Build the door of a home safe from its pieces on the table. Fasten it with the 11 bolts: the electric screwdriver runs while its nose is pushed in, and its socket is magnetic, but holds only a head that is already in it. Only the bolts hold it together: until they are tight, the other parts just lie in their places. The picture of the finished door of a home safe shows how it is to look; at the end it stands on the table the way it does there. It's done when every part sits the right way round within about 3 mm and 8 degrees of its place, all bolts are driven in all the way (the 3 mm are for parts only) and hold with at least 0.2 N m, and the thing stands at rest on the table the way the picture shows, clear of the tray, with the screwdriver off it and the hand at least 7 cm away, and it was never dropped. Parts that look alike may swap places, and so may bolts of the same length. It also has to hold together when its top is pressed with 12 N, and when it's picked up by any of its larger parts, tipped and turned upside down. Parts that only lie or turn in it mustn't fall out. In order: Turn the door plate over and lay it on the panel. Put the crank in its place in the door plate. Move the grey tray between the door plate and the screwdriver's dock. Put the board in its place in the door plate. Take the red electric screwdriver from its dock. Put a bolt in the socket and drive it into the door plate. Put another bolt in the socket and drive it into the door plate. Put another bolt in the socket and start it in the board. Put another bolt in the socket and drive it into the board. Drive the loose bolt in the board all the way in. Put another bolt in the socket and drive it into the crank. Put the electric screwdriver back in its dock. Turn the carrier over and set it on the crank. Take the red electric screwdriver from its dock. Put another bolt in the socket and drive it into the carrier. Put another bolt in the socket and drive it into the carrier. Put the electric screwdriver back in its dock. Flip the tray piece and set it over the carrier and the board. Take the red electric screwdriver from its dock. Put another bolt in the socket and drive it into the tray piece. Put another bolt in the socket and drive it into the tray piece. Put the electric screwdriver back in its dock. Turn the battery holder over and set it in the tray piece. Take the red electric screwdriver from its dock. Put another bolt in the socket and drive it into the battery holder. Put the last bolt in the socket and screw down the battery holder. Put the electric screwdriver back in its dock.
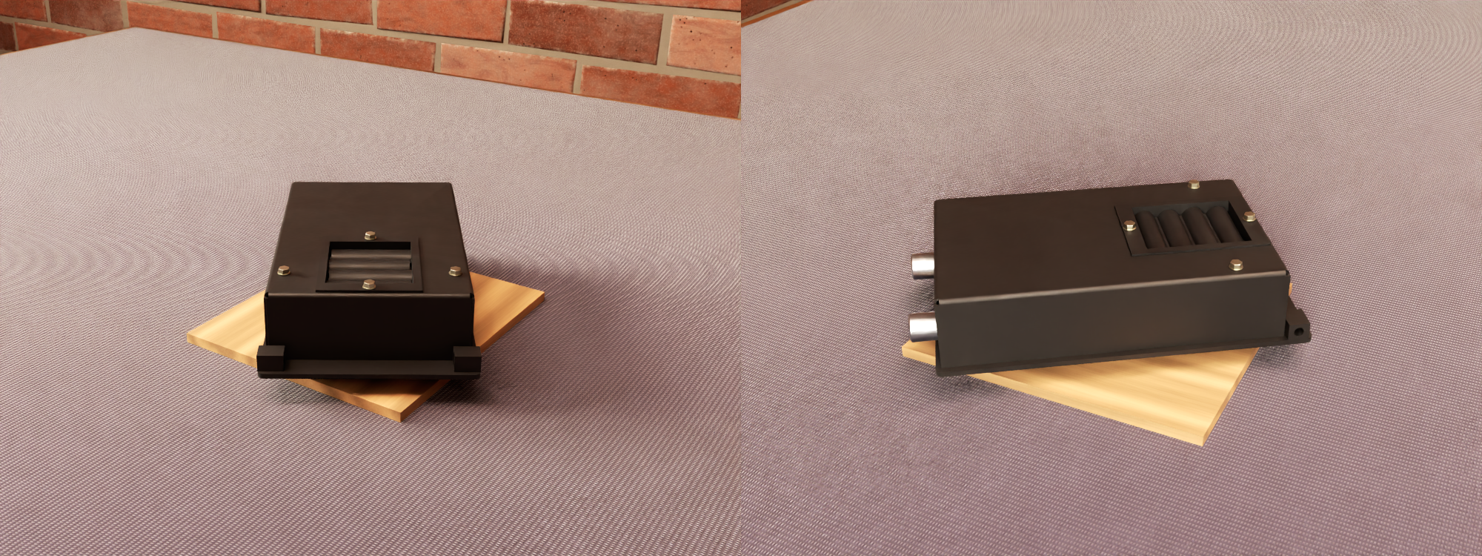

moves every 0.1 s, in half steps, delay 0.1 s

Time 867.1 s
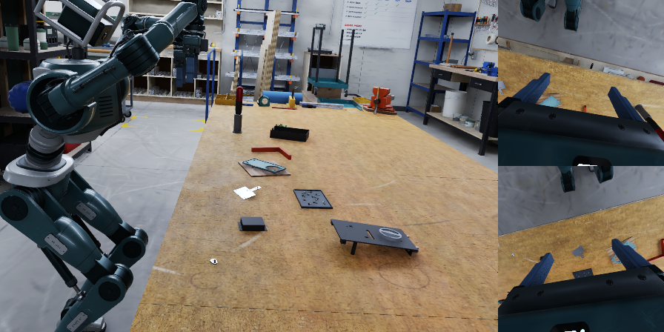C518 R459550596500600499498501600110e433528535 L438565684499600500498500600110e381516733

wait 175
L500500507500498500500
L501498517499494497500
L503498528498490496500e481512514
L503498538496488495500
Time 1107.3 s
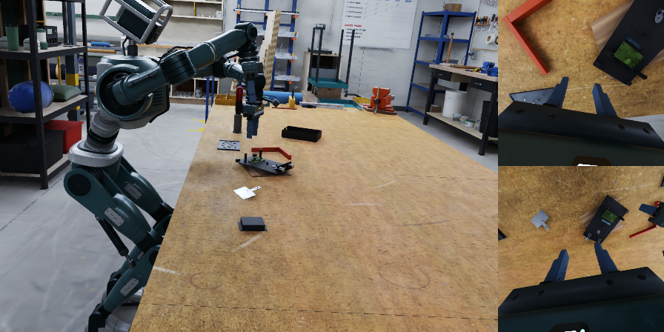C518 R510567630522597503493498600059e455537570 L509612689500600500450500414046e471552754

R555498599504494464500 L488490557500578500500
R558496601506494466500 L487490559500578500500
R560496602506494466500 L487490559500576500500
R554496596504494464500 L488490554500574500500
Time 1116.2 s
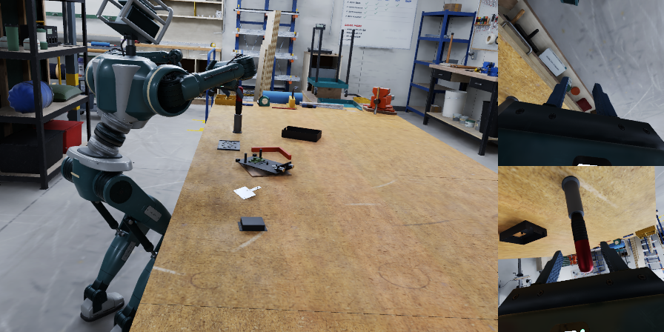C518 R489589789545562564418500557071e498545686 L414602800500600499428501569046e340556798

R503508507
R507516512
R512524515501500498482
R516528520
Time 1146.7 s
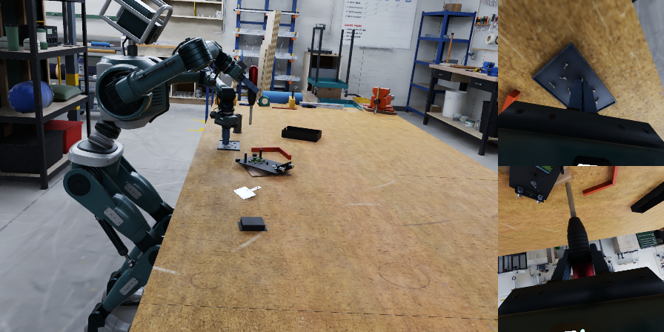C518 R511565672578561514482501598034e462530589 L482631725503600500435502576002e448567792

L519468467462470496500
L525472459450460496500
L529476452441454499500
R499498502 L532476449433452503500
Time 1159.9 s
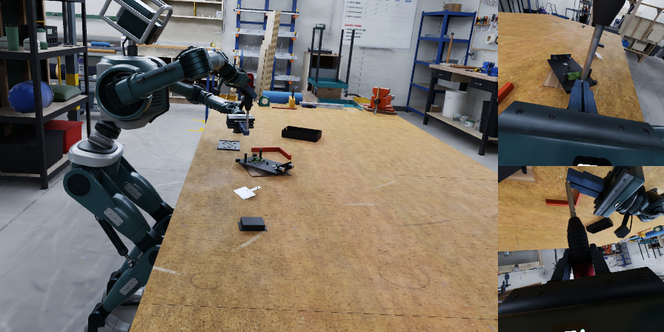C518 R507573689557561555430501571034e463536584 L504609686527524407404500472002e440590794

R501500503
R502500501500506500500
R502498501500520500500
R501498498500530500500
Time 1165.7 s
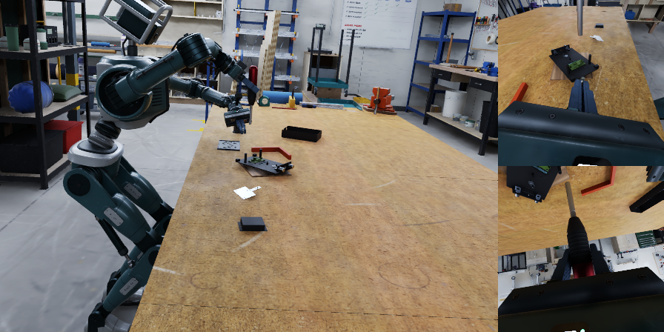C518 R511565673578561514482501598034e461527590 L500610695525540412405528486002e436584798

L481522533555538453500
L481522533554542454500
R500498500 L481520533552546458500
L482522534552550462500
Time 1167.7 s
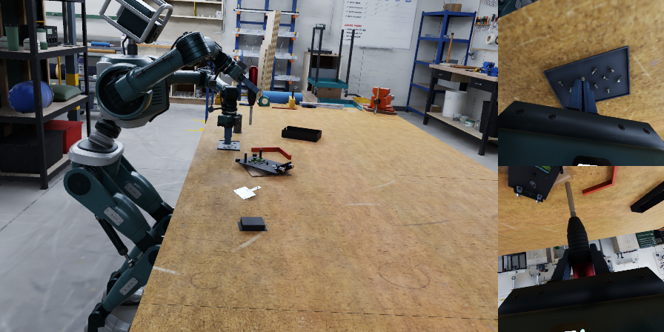C518 R511565672578561514482501598034e461526589 L484631724499600500548500587002e450569790

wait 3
L500504500
L500506500
L500506500
L498508499
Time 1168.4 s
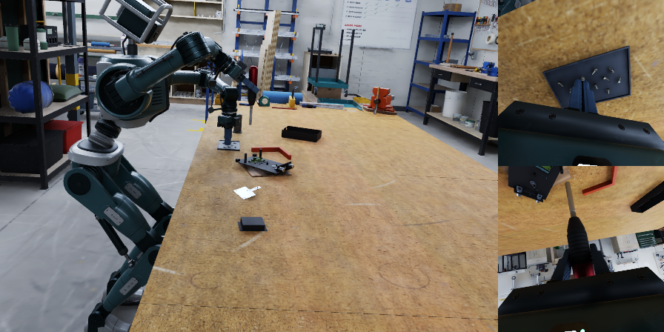C518 R511565672578561514482501598034e460526589 L484632724499600500548500588002e450570790

L498508499
L500506500
L500500500
hold
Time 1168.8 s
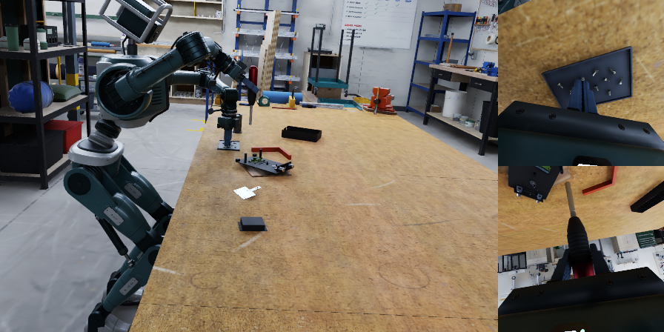C518 R511565672578561514482501598034e460526589 L484633724499600500548500588002e450570790

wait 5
L500500500500500500514
L500500500500500500508
hold
hold
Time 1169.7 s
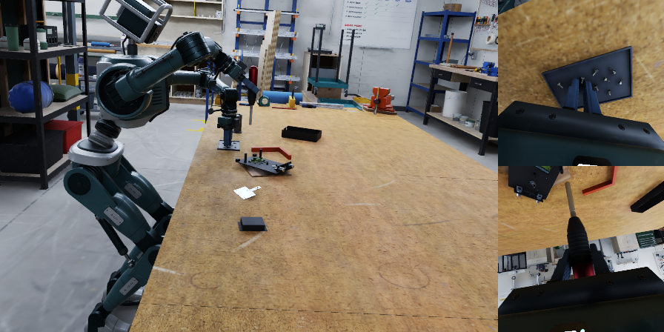C518 R511565672578561514482501598034e460526589 L484633724499600500548500588010e450570790

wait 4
L500498500
L500494500
L500484500
L499474502
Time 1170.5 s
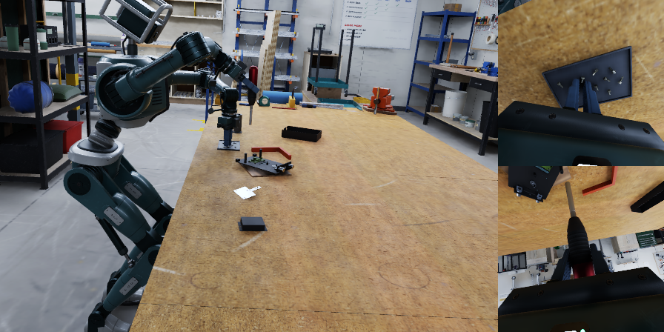C518 R511565672578561514482501598034e460526589 L484632724499600500548500588009e450570790

L499472502
L500476500
L500484500
L500492500
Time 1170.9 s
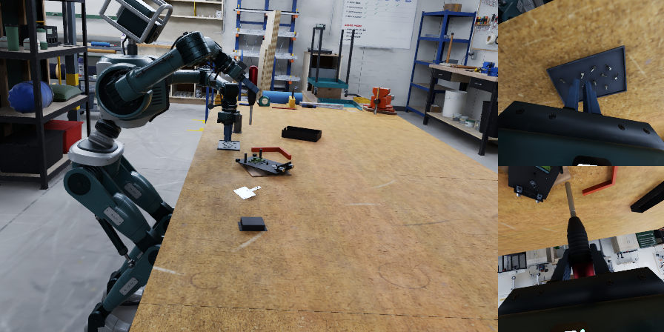C518 R511565672578561514482501598034e460526589 L484627724500600500548500588009e450568790

hold
hold
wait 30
L500502500
L498506499
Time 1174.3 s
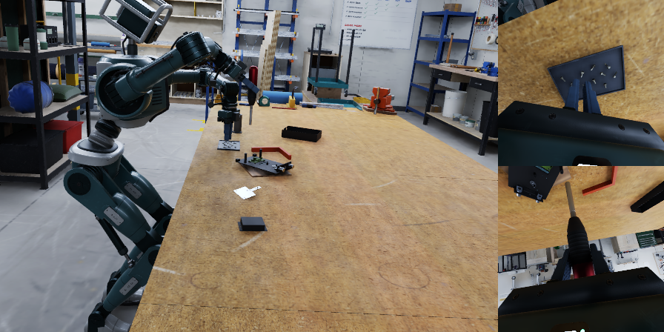C518 R511565672578561514482501598034e460526589 L484626724499600500548500588009e450568790

L501510498
L501514498498498499500
L500514500499498497500
L499512502499496497500
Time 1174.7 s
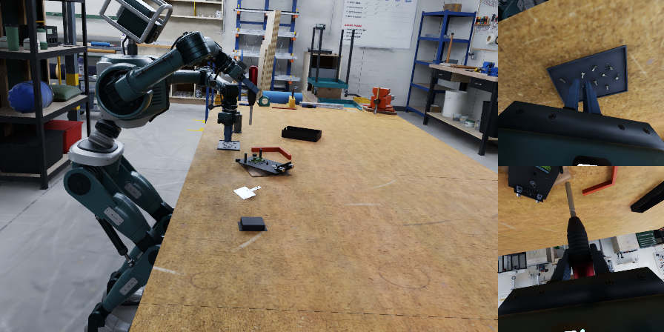C518 R511565672578561514482501598034e460526589 L484629724500600500548500588009e450569790

L499508502498496496500
L500506500498498496500
hold
hold
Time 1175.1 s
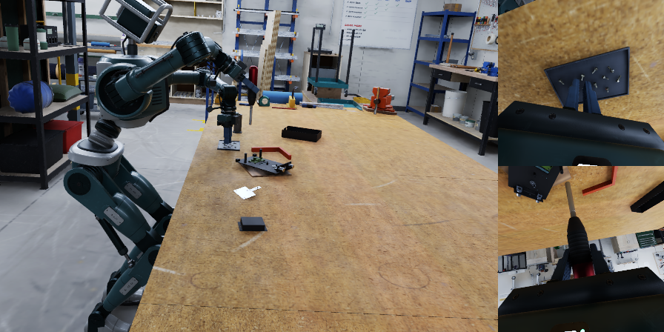C518 R511565672578561514482501598034e460526589 L484630724502600499546500589009e449570791

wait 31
L500502500500498500503
L500506500500498500503
L500508500500500500496
L500508500
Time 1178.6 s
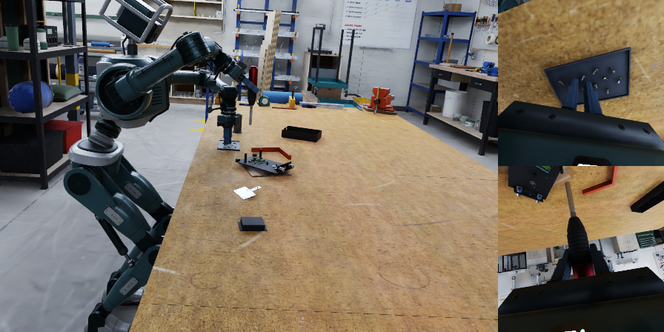C518 R511565672578561514482501598034e460526589 L484631724502600499545500589007e449570791

L500508500
L499508502
L499510502
L500510500
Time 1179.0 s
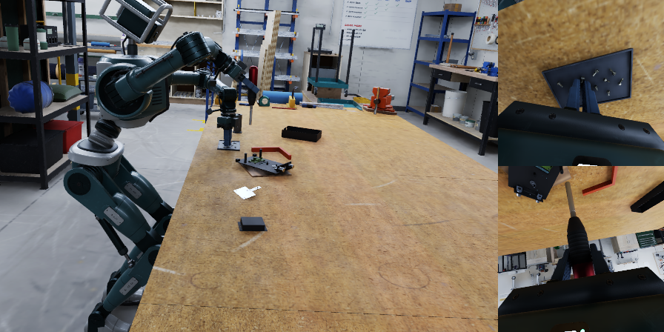C518 R511565672578561514482501598034e460526589 L484633724502600499545500589007e449571791

L500508500
L500500500
hold
hold
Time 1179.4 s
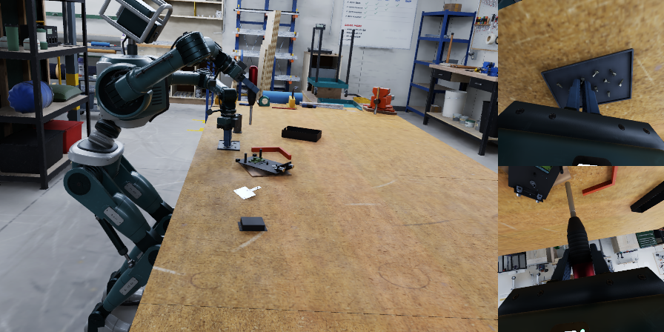C518 R511565672578561514482501598034e461526589 L484633724502600499545500589007e449571791

hold
hold
hold
L500500500500500500493
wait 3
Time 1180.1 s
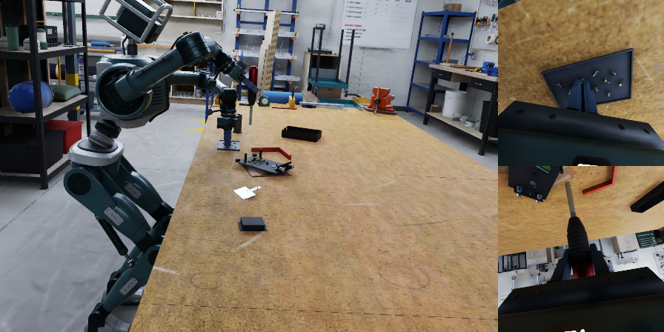C518 R511565672578561514482501598034e460526589 L484633724502600499545500589002e449571791

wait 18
L500498500
L498492499
L501482496497496498500
L504474491491486499500
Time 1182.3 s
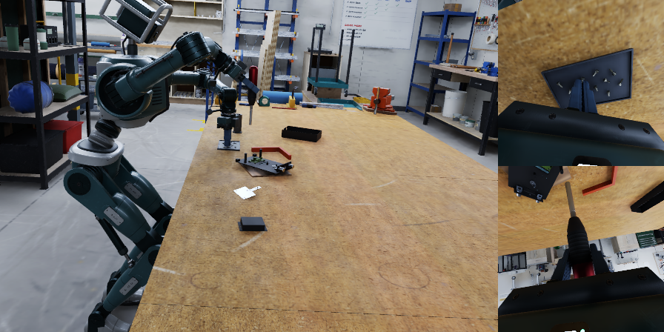C518 R511565672578561514482501598034e460526589 L484633724502600499545500589002e449571791

L509470487484472499500
L512474482474458499500
L514478476466446501500
L516482472462440503500
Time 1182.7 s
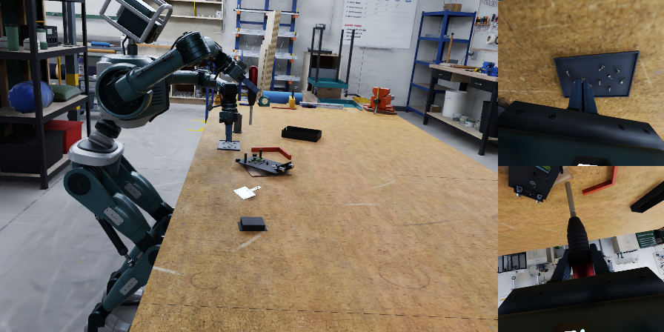C518 R511565672578561514482501598034e460526589 L486627721505599487527511596002e446570793

L518484469458436508500
L519484467455434513500
L520484466450434517500
L518484469450438522500
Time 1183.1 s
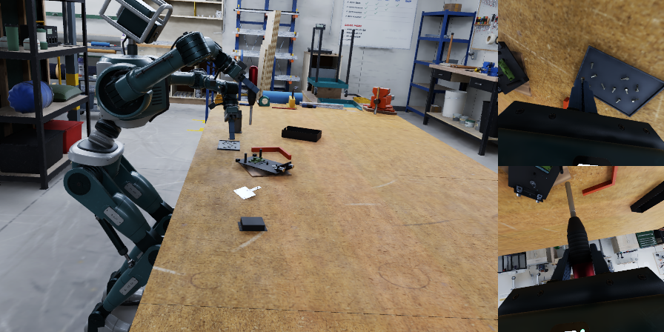C518 R511565672578561514482501598034e460526589 L490623714511591461479540589002e441573797

L517484471451442527500e478508512
L517482471451446530500
L517480471452450533500
L516480472450454536500
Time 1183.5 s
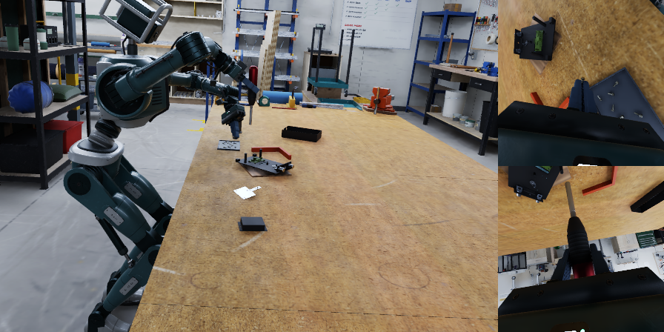C518 R511565672578561514482501598034e460526589 L494619707519572434432559545002e435576800

R499498502 L516480472449458541500
R498500511 L517478471446460546500
R494500523 L517478471443464549500
R492500538 L516480472446468548500
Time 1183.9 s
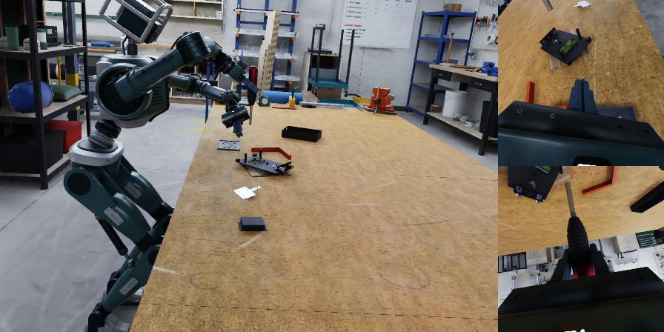C518 R511565673578561514482501598034e461526590 L497615701523552418410544503002e433580800

R490502548 L516480472452476543500
R488508550 L517482468462482535500
R489512546501500498500 L515486462472488527500
R492516531 L513490463483494515500
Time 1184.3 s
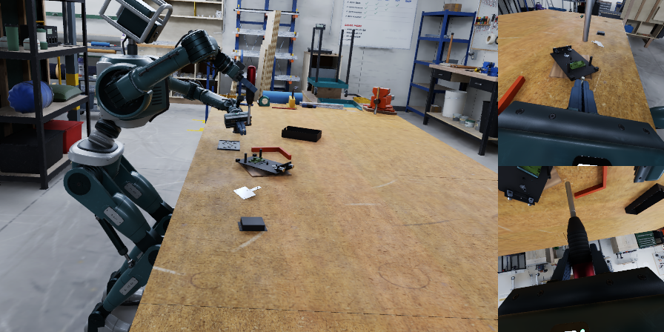C518 R509566682578561514482501598034e464524600 L501611695526529408404509475002e434587798

R494518516 L509494465491498506500
R498514506 L506494473
R499508502 L504496483
hold
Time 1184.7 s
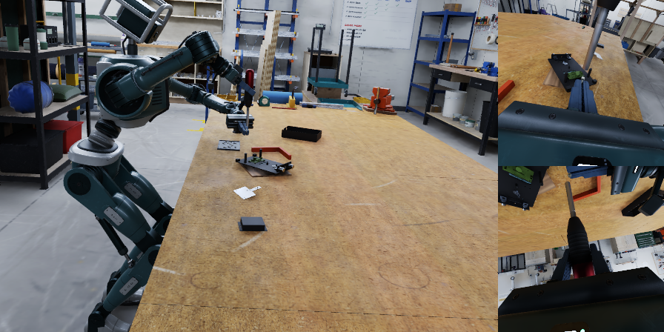C518 R508570687578560514482500598034e465525605 L504609687527523407404499472002e439590794

R498500499 L500498500
hold
hold
hold
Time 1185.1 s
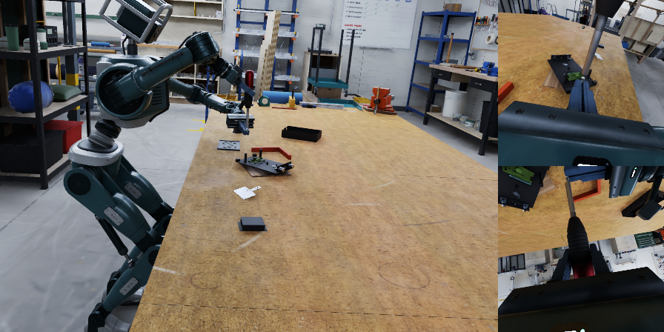C518 R508570687578560514482500598034e465526604 L504609687527523407404500472002e439590794

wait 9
R497502501
R497506501
R499506502
R500506500
R500506500
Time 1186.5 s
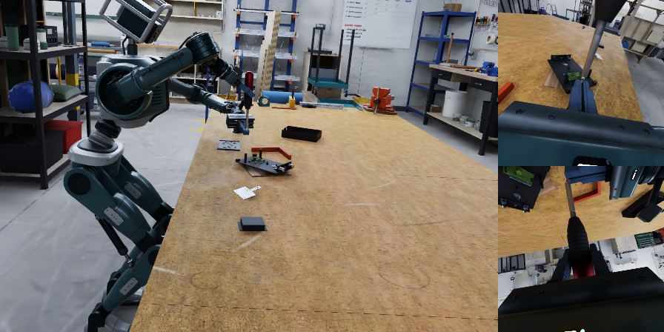C518 R508572687578560514482500598034e466526605 L504609687527523407404500472002e439590794

R500504500
R499504502
hold
R498504499
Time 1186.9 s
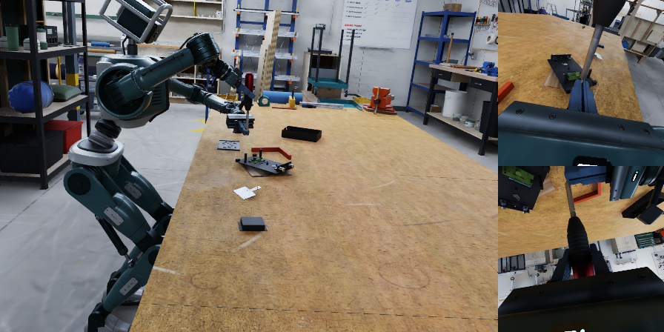C518 R508573687579560514482501598034e466526605 L504609687527524407404500472002e439590794

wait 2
R500502500
hold
R500504500
R500508500
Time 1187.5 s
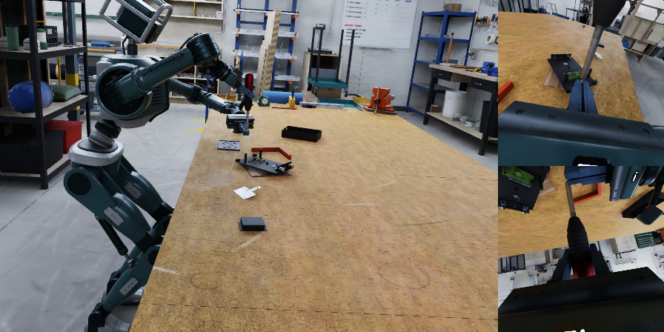C518 R508573687579560514482500598034e466527605 L504609687527524407404500472002e439590794

R500510500
R500512500
hold
hold
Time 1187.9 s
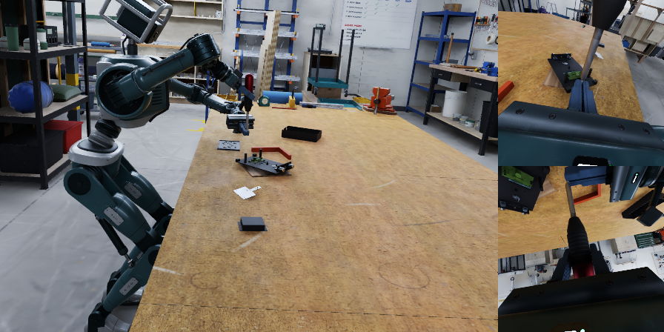C518 R508574687578560515482500598034e466527605 L504610687527524407404500472001e439590794

hold
R500504500
hold
R500504500
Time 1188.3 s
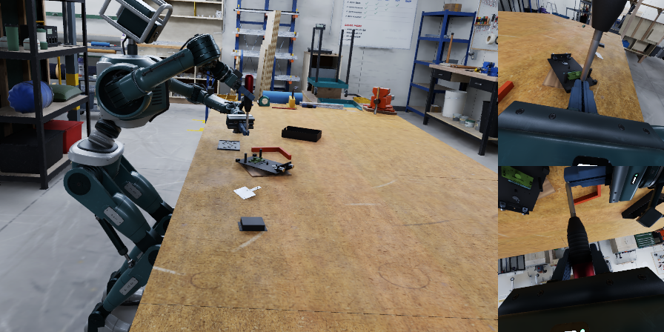C518 R508574687579560514482500598034e466527605 L504609687527524407404500472002e440590794

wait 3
R499504497
R499498497
R500494500499498502500
R501496503497488501500
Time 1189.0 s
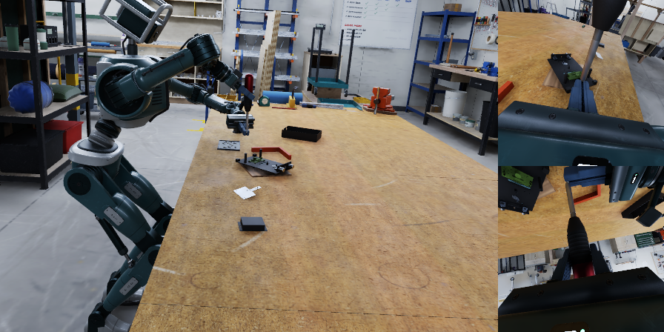C518 R508573687579560515482500598034e466527605 L504609686527524407404500472002e440590794

R498498506498478499500
R497500505500470500500
R497500505500464500500
R495500504500462500500
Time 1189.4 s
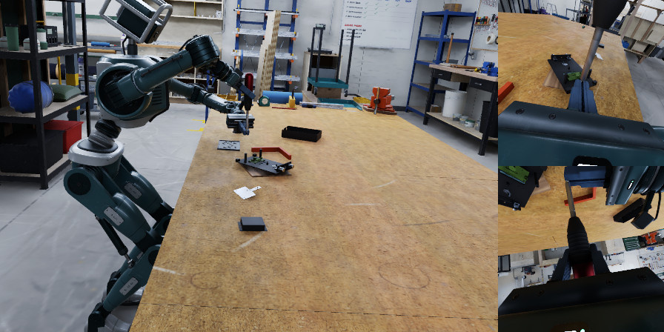C518 R508573688575560528464501593034e466530597 L504609687527523407404500472002e439590794

R496500502500464500500
R496500502499464502500
R496500502499464502500
R497500501499468502500
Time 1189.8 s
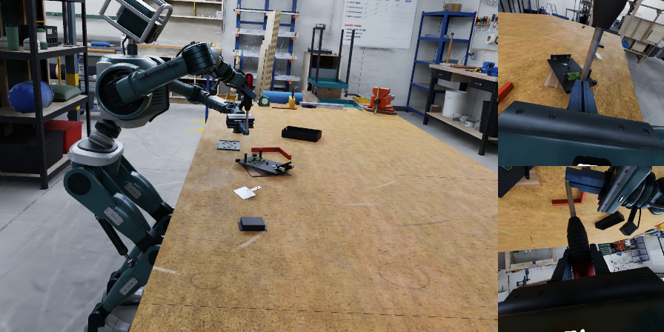C518 R507573689566560546442501582034e465533589 L504609686527523407404500472002e439590794

R499498502499472502500
R500500500499484502500
R500500500499498502500e497494501
R500500500498512499500
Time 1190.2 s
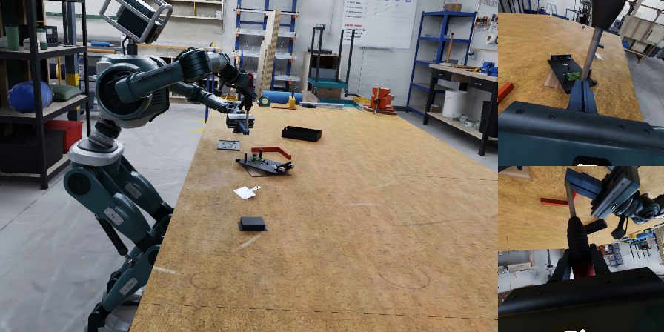C518 R507573690555560558427500569034e463537583 L504609686527523407404500472002e439590794

R500498500498524499500
R501500496499530502500
R502500494499534502500
R502500494499538502500
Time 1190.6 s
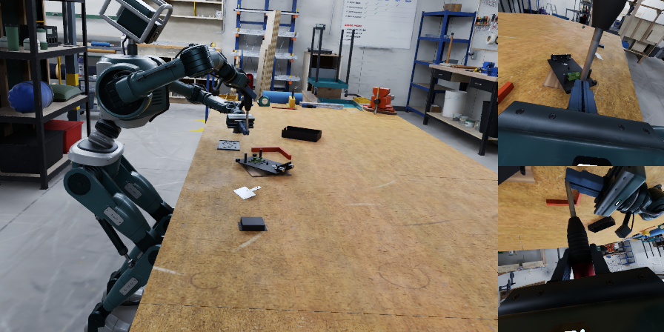C518 R507573689563560549438500579034e464534587 L504609687527523407404500472002e439590794

R501498496500538500500
R501498496500536500500
R501498496500536500500
R502498494500538500500
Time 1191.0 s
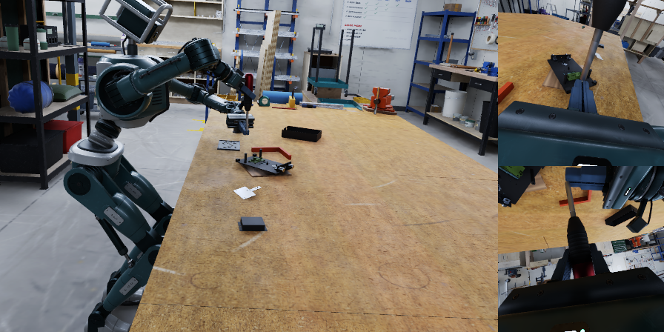C518 R508573688574560530463501593034e466529597 L504609687527523407404500472002e439590794

R501498496500536500500
R499498494499536502500
R499500494500536500500
R499500494500536500500
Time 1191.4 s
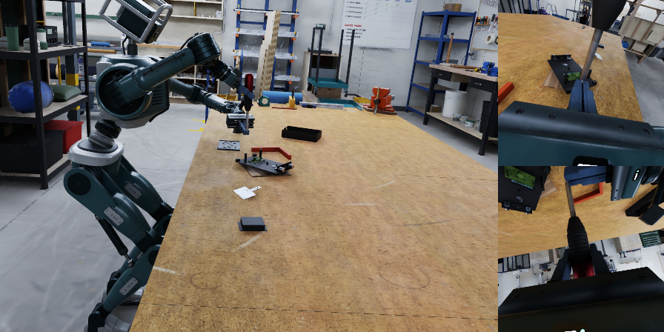C518 R508573687580560505493501600034e466526611 L504609687527523407404500472001e439590794

R500500493502536501500
R499498494500536500500
R496498495499536502500
R498498496499532502500
